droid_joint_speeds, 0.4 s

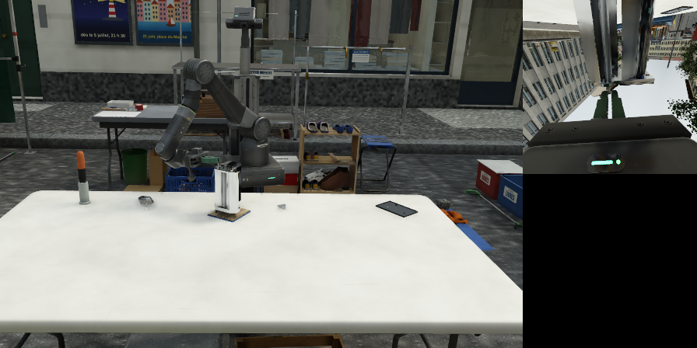R joints 61 56 86 82 104 37, 437 -255 981, 72 69 12, -69 72 -2, 6. Torso joints 445. Base. Camera 2240 -551 1518, -92 25 -31, 25 97 2

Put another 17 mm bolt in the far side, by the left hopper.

[-0.01, 0.00, 0.01, 0.00, 0.00, -0.01, 1.00, 0.000, 0.000, 0.000, 0.000]
